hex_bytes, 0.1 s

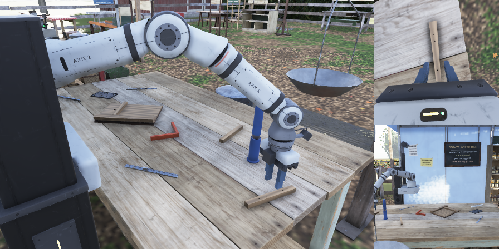R 264 503 646, 0 100 0, 40 0 -92, 36. Base. Camera 578, 0 44 90, 100 0 0

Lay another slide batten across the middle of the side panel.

8037FB837800800800ACD800800800
